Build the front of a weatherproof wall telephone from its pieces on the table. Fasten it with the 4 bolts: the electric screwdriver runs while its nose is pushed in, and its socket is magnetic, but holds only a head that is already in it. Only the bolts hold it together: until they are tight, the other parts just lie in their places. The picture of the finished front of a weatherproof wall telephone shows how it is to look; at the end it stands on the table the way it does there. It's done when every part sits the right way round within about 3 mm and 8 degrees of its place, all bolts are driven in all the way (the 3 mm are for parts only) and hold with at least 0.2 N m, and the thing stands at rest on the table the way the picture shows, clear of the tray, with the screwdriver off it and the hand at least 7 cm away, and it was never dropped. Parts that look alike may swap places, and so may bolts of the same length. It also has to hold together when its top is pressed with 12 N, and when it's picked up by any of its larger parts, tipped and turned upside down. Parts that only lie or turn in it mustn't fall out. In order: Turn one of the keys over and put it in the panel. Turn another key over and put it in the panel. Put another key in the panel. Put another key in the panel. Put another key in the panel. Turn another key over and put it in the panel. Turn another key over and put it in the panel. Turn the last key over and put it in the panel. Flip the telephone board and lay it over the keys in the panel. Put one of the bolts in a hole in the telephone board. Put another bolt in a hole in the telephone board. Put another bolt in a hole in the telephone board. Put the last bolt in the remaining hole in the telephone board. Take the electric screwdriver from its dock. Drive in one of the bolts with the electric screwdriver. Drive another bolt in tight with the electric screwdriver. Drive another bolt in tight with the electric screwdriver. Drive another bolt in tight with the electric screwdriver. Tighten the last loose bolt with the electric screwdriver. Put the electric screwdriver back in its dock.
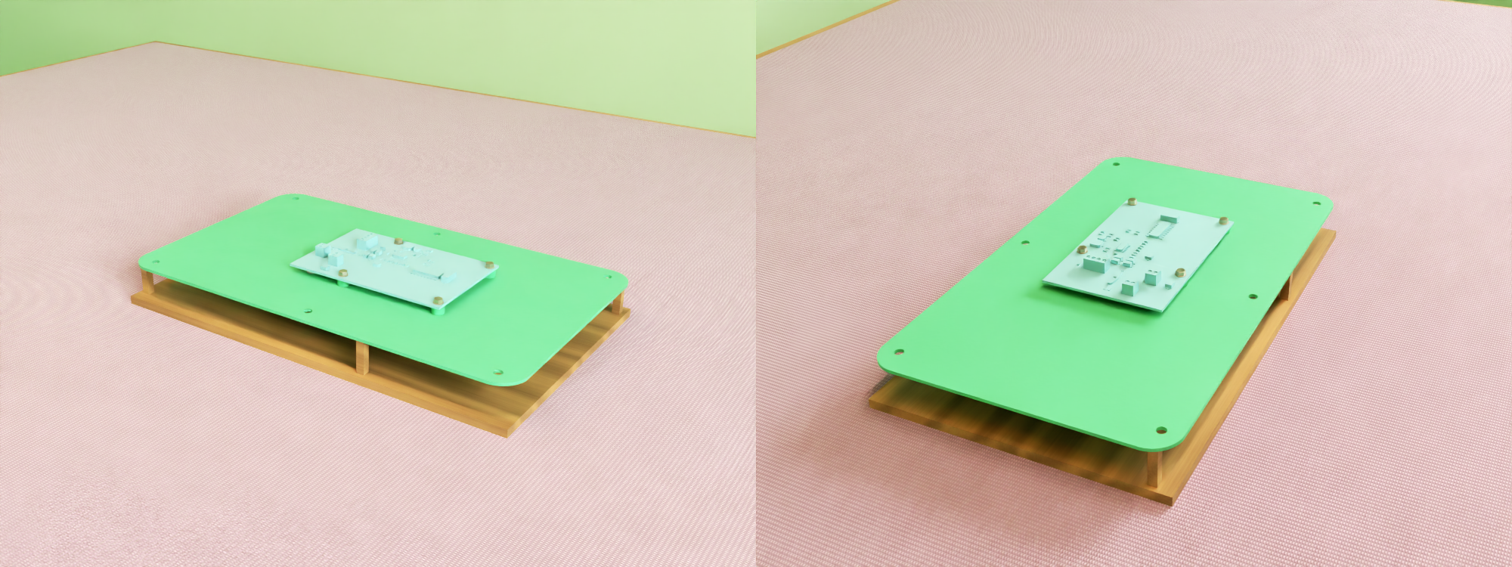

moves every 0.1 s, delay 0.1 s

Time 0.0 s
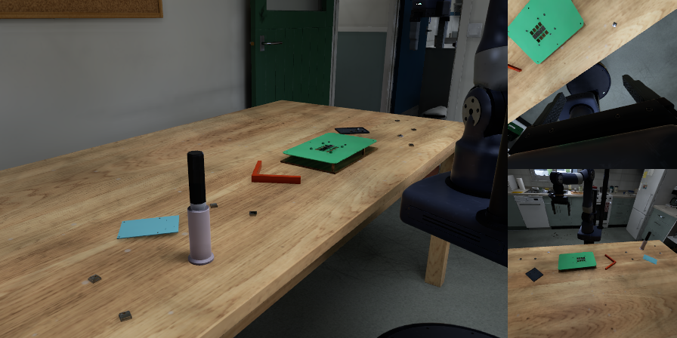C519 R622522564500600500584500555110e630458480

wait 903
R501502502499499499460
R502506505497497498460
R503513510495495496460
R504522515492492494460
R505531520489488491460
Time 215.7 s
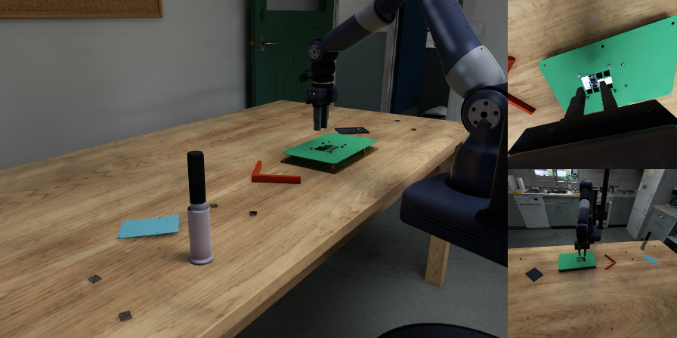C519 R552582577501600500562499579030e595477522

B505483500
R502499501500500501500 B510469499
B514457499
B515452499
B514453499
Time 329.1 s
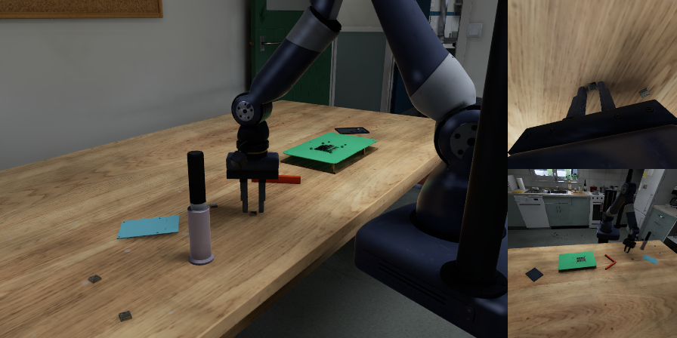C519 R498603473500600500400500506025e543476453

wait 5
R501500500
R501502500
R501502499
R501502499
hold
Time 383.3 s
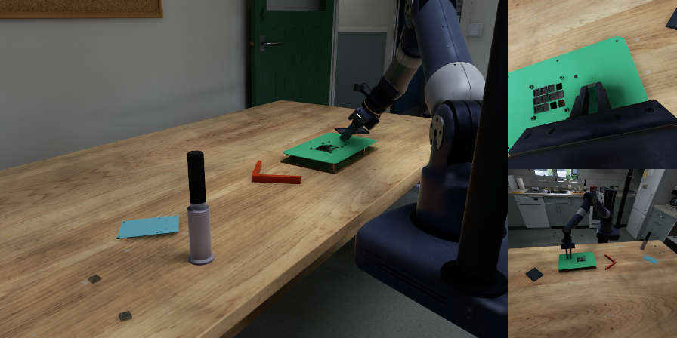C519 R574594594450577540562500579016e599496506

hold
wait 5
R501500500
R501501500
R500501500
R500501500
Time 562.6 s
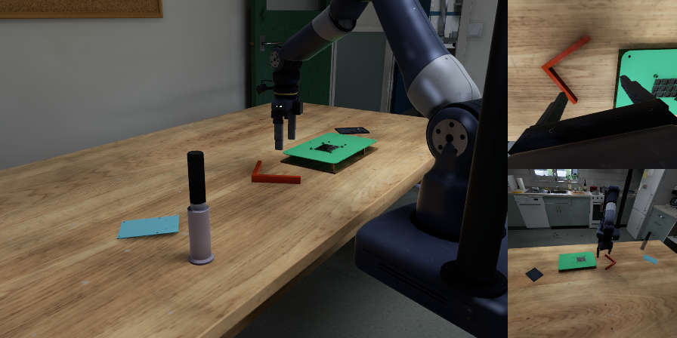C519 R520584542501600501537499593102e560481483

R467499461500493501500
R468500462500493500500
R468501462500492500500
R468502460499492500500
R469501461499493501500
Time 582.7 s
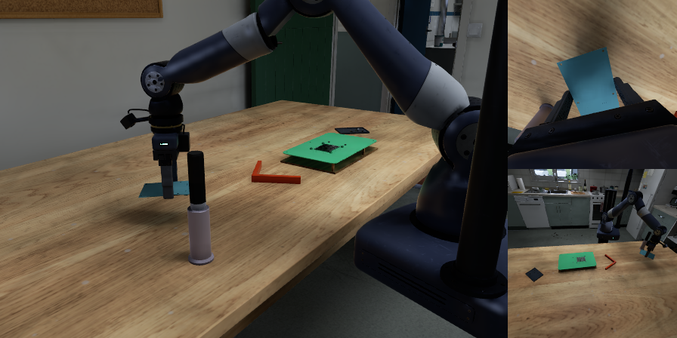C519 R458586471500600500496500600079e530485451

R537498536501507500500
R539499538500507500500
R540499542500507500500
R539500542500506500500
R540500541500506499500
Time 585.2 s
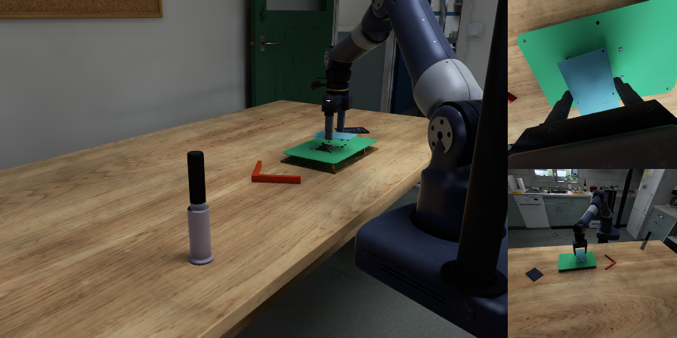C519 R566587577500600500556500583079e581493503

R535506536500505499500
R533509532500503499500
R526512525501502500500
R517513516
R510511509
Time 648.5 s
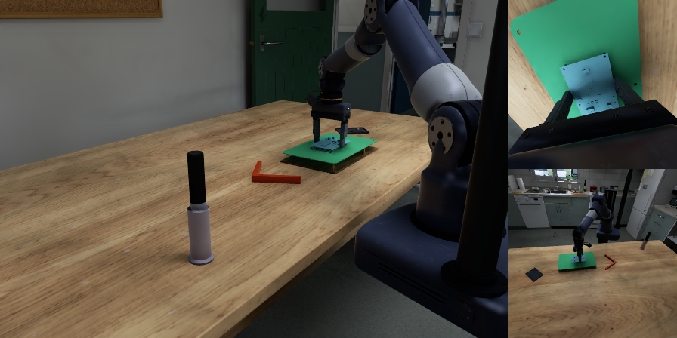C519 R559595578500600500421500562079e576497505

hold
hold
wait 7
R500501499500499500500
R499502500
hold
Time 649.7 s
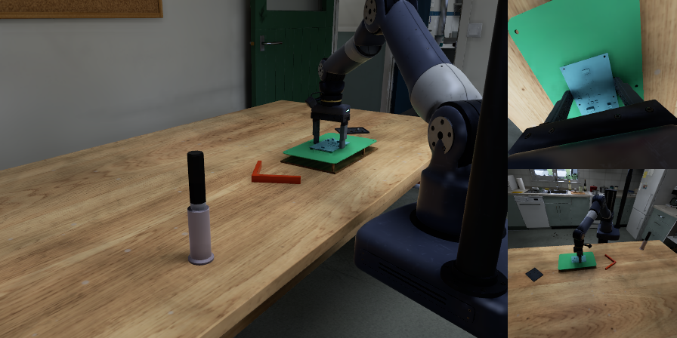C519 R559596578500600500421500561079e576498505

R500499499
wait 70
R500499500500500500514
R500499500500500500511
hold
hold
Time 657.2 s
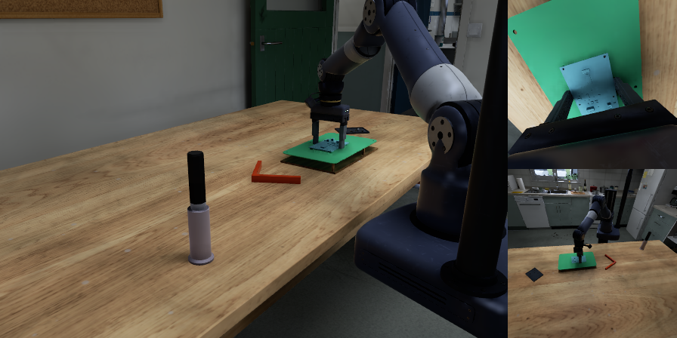C519 R559596578500600500421500561079e576498505

hold
hold
hold
hold
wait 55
R501497499
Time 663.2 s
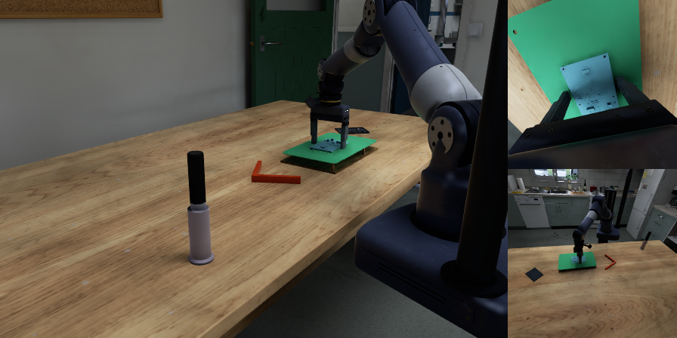C519 R559596578500600500421500561090e576498505

R501494498
R500488498
R500484499
R501482499
R501482500
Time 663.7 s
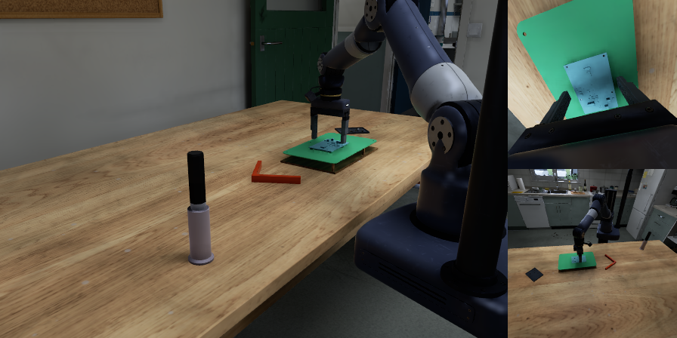C519 R559590578500600500421500561090e576495503

R501484500
R500488500
hold
hold
hold
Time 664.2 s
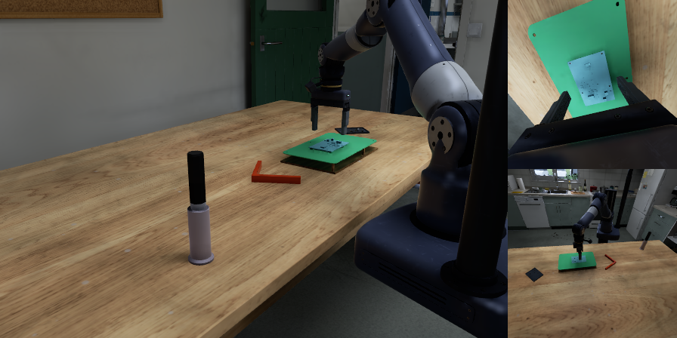C519 R559585578500600500421500561090e576494502

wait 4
B501498500
B502492500
R501499500 B505484500
R502499500 B508477500
B510470500
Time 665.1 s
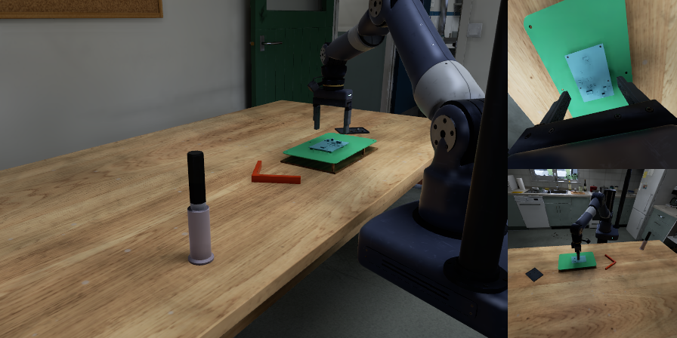C519 R562585582500600500421500561090e579494505

B512463500
B514456500
B516450499
B517445499
B518441500
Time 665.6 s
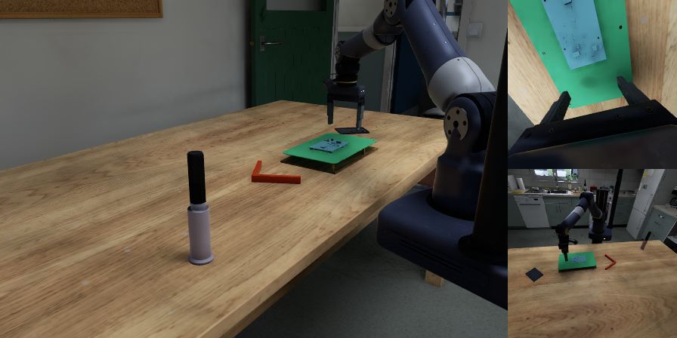C519 R579585604500600500421500561090e597494528

B520437500
B521435500
B521434500
B521434499
B522433499
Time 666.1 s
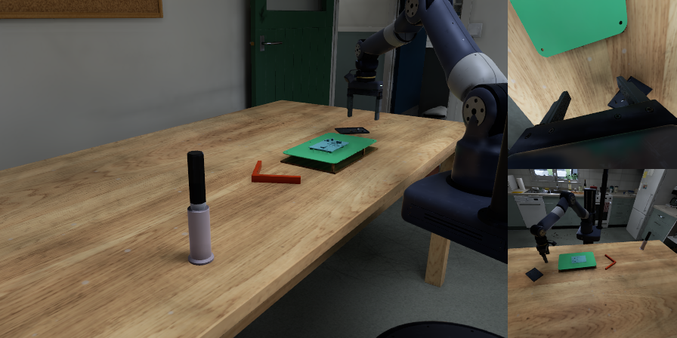C519 R603585633500600500421500561090e620494557

B521434500
B520436500
B519440499
B519443500
B517448500
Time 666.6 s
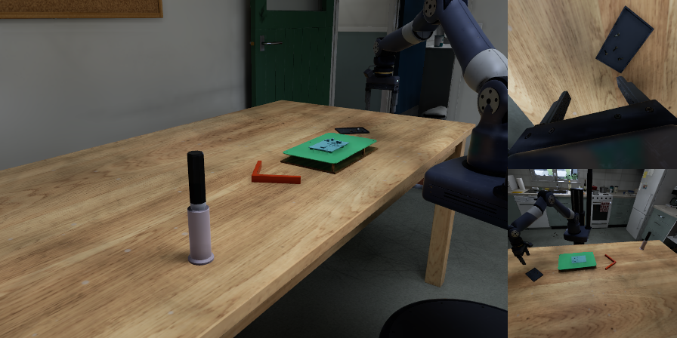C519 R625585662500600500421500562090e643494586

B515453500
B513459500
B511466500
B509472499
B506480499
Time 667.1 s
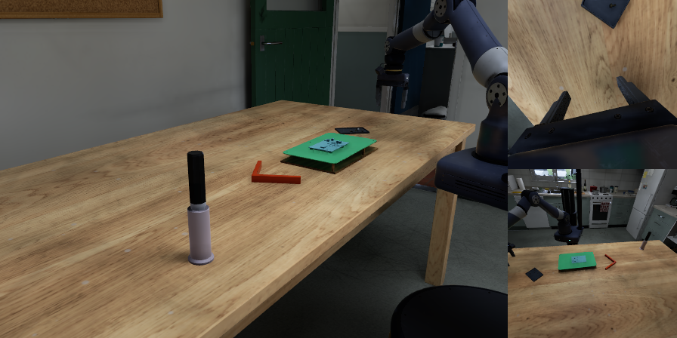C519 R639585679500600500421500562090e656494603

B504487500
hold
hold
hold
hold
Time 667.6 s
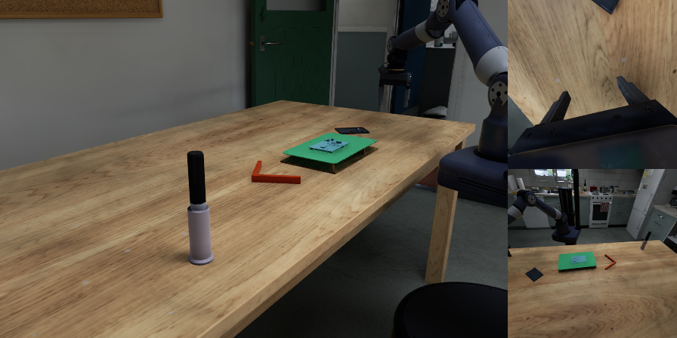C519 R641585682500600500421500562090e659494606

hold
hold
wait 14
R500499499500500500460
R496499497500501501460
R492499496500503502460
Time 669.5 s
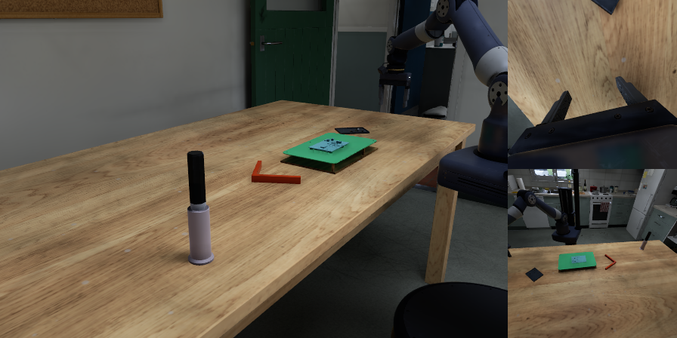C519 R641585681500600500422500562078e658494606

R489499494500508504460
R488500493499514507461
R489501493497521510500
R492502494496526513500
R494502493494530514500
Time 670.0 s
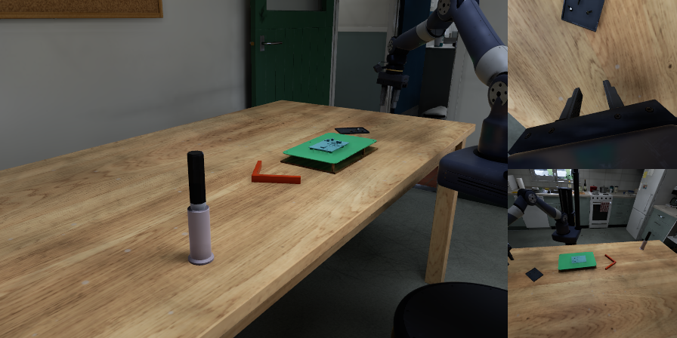C519 R635586679484599499446492584033e660492604

R495501493493531514500
R494501493492532514500
R494501493490532514500
R494502493489532514500
R494501494488531513500
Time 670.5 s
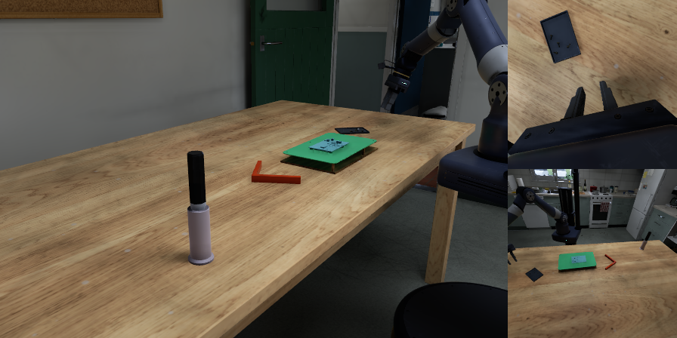C519 R631587675458591501505501600030e665489603

R493501494487531513500
R493501494486531513500
R493500494485530513500
R492499494484530513500
R492500494483530513500
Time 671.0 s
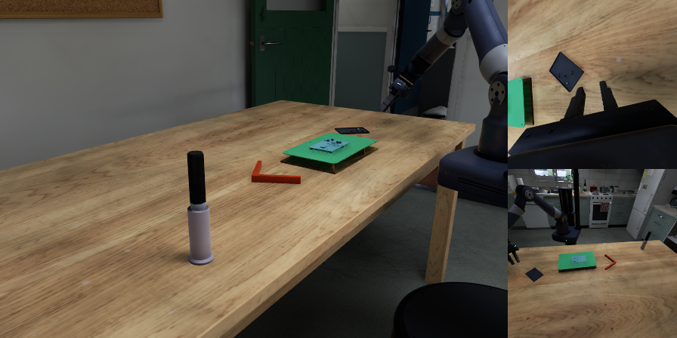C519 R627587673440579509555534576030e668488602

R492500494482530512500
R492500495482529512500
R491500495482529512500
R492500495481528512500
R492500495481527512500
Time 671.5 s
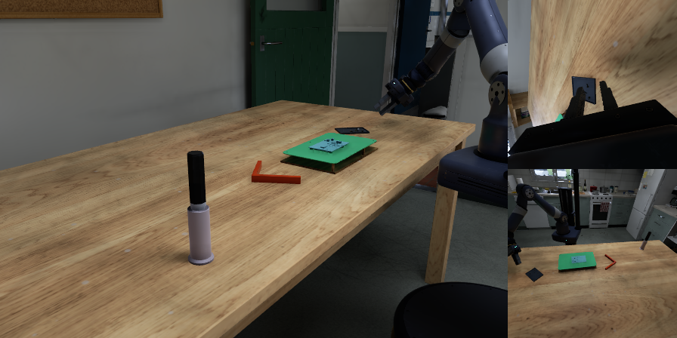C519 R622588670430569520572567521030e669486601

R492500496481527512500
R491499497480527513500
R491499498480527513500
R492500498481526512500
R492499498481525512500
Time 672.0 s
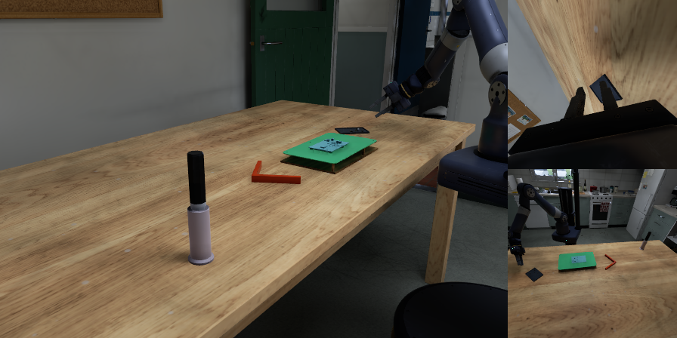C519 R617588669428561533548578460030e666485599

R492498499481525513500
R492499499481525513500
R492499498480525513500
R493498499480525514500
R494499499481524514500
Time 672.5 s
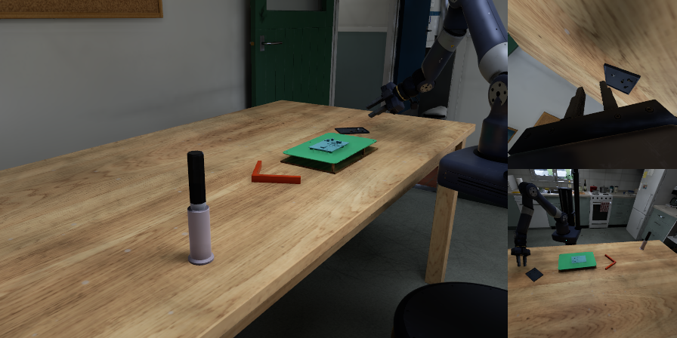C519 R613588669432558545500562421030e662483597

R495499499482524514500
R496499498482523514500
R496499499482523514500
R495501499482523514500
R494502498483522514500
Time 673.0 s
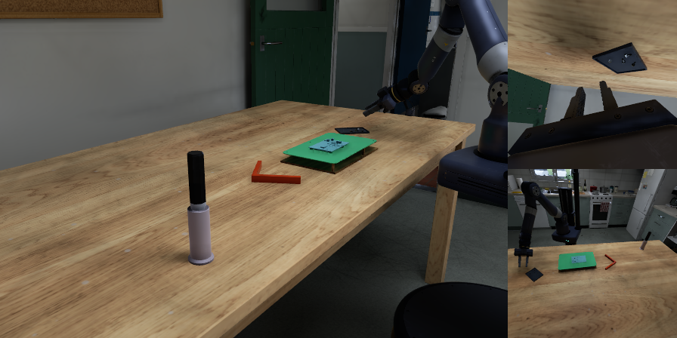C519 R610588668439557555449525418030e658482595

R493505497485519512500
R493510497489515510500
R492515496492510507500
R491517495496506503500
R491516495499502501500
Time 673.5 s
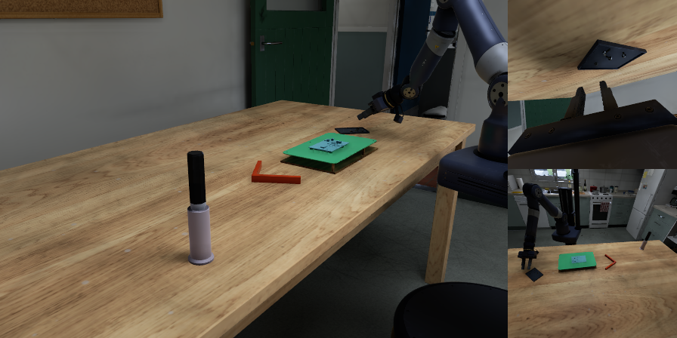C519 R605594667444558559428500431030e652485596

R494513496
R497508498
hold
hold
hold
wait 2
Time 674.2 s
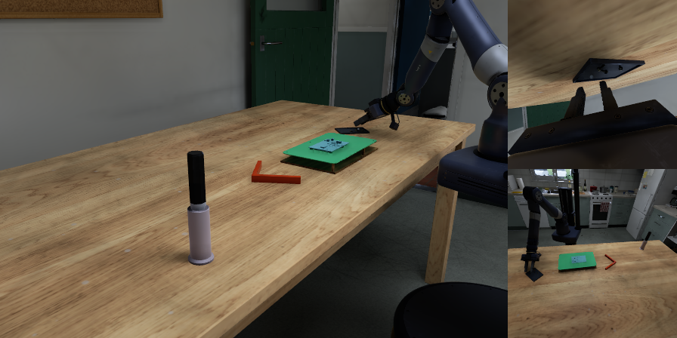C519 R604599666444558559428500431030e650488598

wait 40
R500502499500500500487
R498505498500499500500
R498507498500498500500
R499507498
R499505498
hold
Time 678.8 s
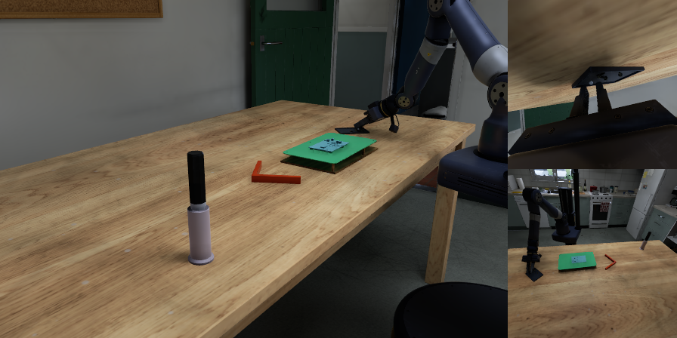C519 R603602665443558558429500430017e649490600

hold
R501499500
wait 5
R500500500
R500501500
R501502500
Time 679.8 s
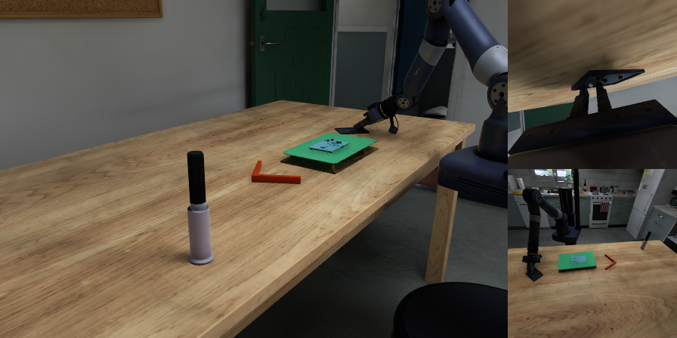C519 R602602665443558558429500430017e648491600

R501499499
hold
R500499500
hold
hold
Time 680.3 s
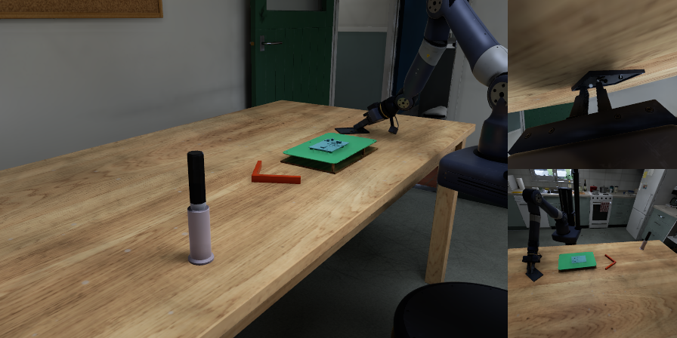C519 R602602665443558558429500430017e648491600

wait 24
R501499499500499500494
hold
hold
R500500500
hold
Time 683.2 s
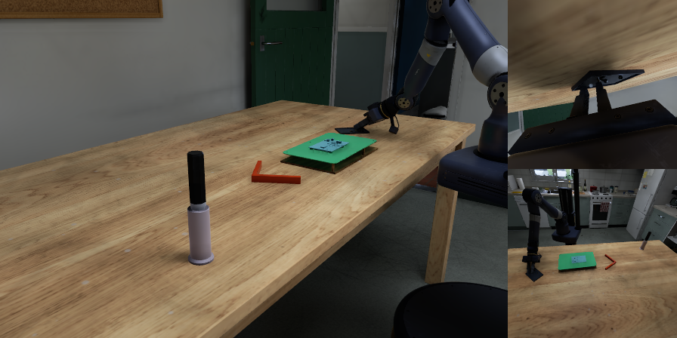C519 R602602665442558557430500429012e649491600

R501499500500500500496
hold
R501499500500500500497
R500499499
hold
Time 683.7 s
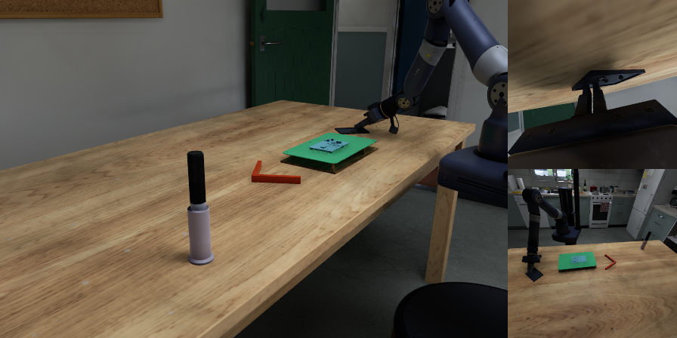C519 R603602665442558557430500429006e649491600

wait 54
R501498500
R500494499
R499487496500499500500
R497480491498497498500
R495472485497494496500
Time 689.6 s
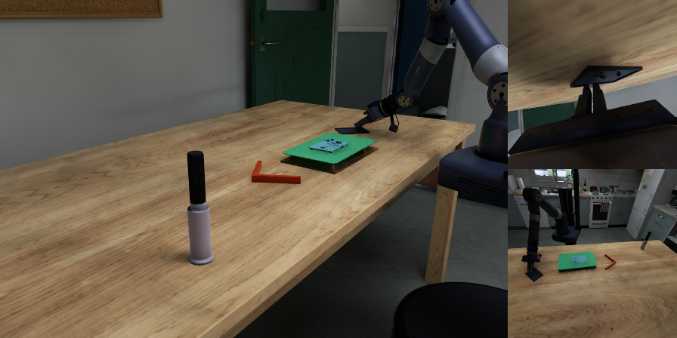C519 R602600665442558557430500429006e649489599

R493468479496491495500
R491471476495488494500
R490476475494486492500
R488483470494484491500
R485489462494481489500
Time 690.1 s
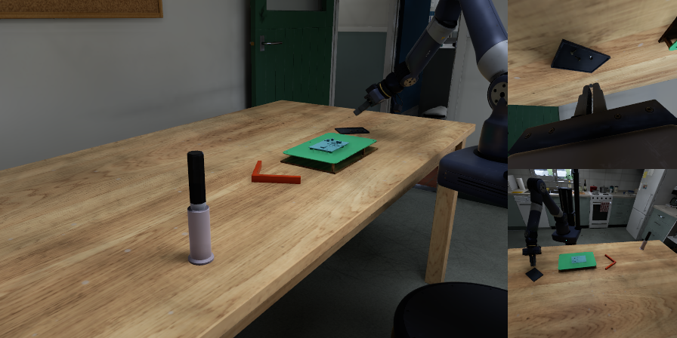C519 R597585654440569541444500417006e652476585

R482495456494477487500
R481498453495475485500
R481500451496474484500
R481501450497474483500
R481501449499473483500
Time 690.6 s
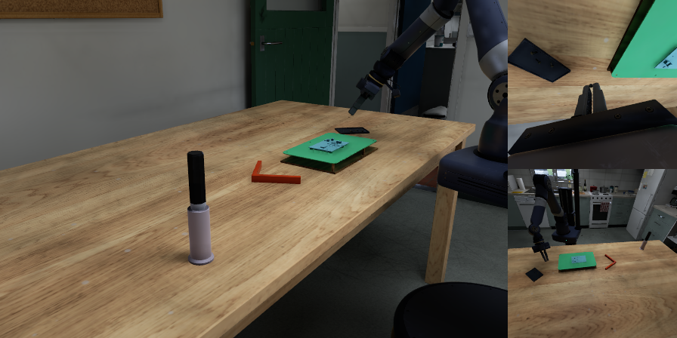C519 R586582628451587506488500401006e647471574

R481500450501473483500
R482500451502474484500
R481500449504474484500
R481500448506474485500
R481500447507473485500
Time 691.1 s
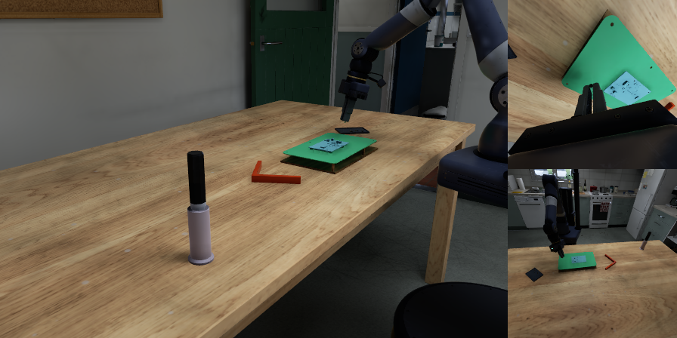C519 R574582601482598493538500407006e635472563

R481500449508474486500
R481502450510476487500
R481505451512479487500
R482510454514485487500
R484513459514490488500
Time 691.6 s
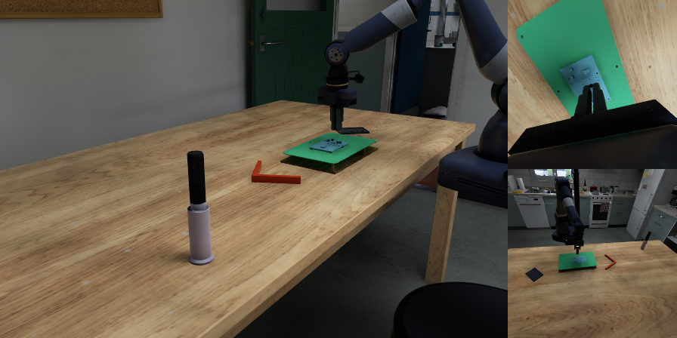C519 R562584574510599510574500433006e620477548

R488515470512495491500
R493515482509498494500
R497512491505499496500
R499507496
hold
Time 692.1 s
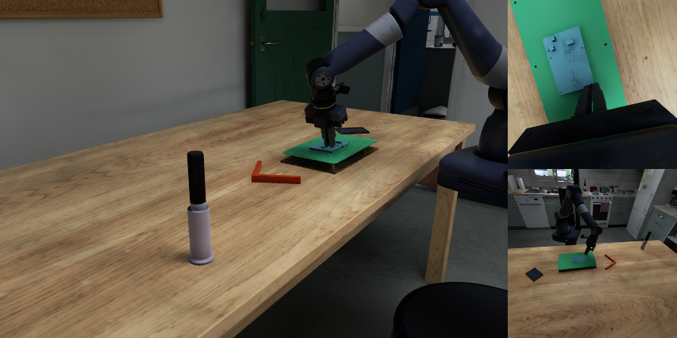C519 R557591562522593528579500439006e611484540

hold
hold
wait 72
R500501501
R500503503
R501504503
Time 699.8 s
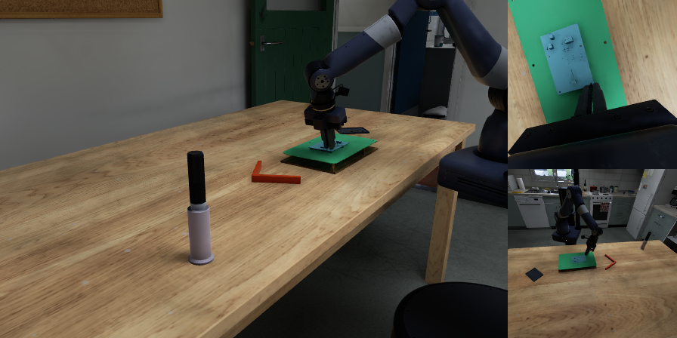C519 R557592562522593528579499439006e610485540

R501503501
hold
hold
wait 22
R502500500
hold
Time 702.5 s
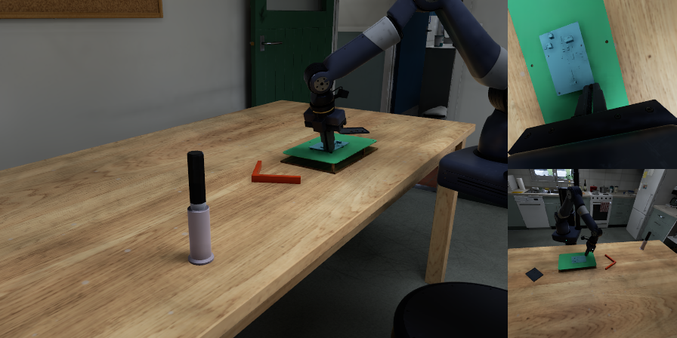C519 R557594562522593528579499439006e609485540

R502500500
R502501500
R501502500
hold
R501499500
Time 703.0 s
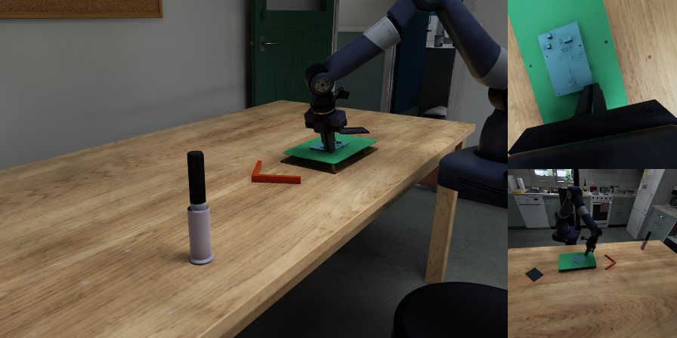C519 R557594562522593528579499439006e609486540

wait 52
R501500500
hold
R500500500
hold
R501500501
hold
hold
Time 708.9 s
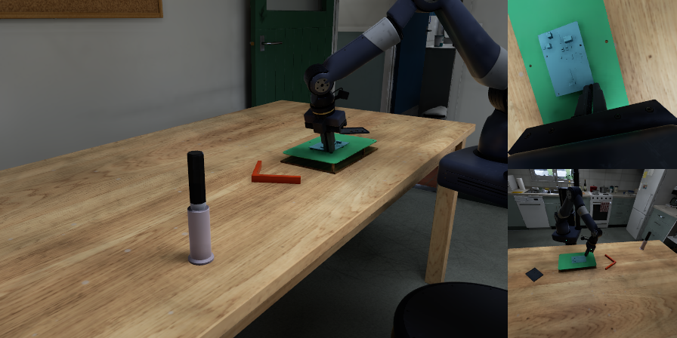C519 R557595562522593528579499439006e609486540

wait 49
R500500499
hold
R501500500
hold
R501500500
hold
hold
hold
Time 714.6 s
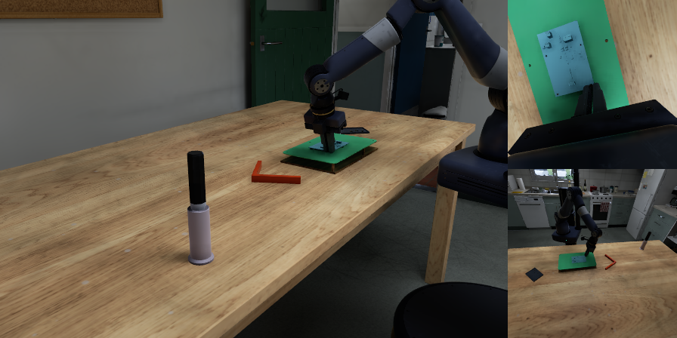C519 R557595562522593528579499439006e609486540

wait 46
R502499501
hold
hold
hold
hold
hold
hold
hold
hold
R501500500500500500508
hold
hold
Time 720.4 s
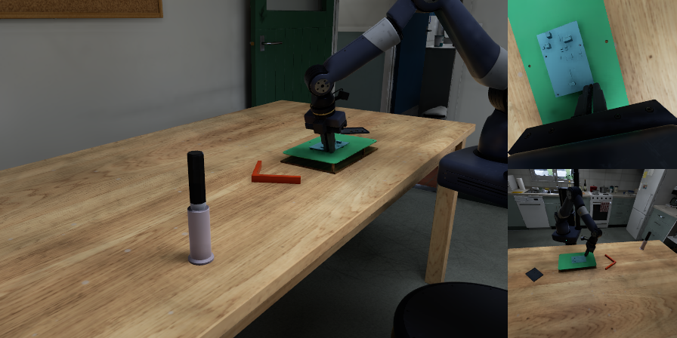C519 R557595562522593528579499439014e609486540

hold
hold
hold
R501499500
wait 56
R501497501
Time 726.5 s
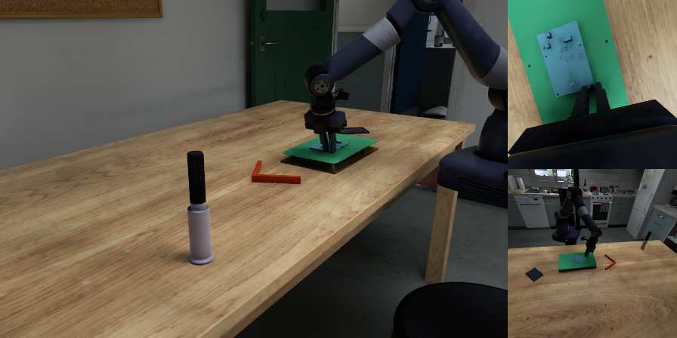C519 R557595562522593528579499439014e609486540

R502494503499501501500
R504488508497504503500
R506484515494507505516
R509482526492512507500
R512482535491517509500
